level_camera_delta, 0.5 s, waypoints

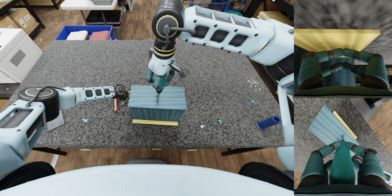R 48 348 284, 0 100 1, -73 1 -69, 9, tips 21 -12 129, 19 13 129, -19 7 128, -19 -8 128. L -11 667 343, 66 75 -4, 6 0 100, 0, tips 19 6 106, 19 -5 106, -19 -6 108, -19 6 108. Base. Head 0 58. Camera 1440, 0 85 53, 100 0 0

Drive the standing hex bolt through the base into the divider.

R499498501500500500491t497522488i500467478m500471479r500528480 L499506499500500499500t500499500i500504499m500505497r500495497 B500500500
